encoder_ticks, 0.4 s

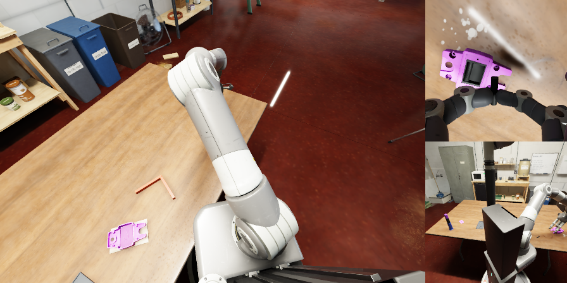R joints -26 52 -43 80 18 79 134, 687 15 85, -6 7 -100, -100 1 6, 3, tips 0 -16 158, 30 106 171, 0 9 159, -30 105 171. Torso joints 681. Base. Camera 10 143 779, 56 -11 -82, -19 -98 0
1755,2645,1563,2962,2251,2944,3570,3,0,-16,158,30,106,171,0,9,159,-30,105,171,681,0,0,2048

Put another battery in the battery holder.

1760,2715,1542,2908,2321,2949,3724,0,0,-14,157,30,105,170,0,6,157,-30,106,171,681,0,0,2048
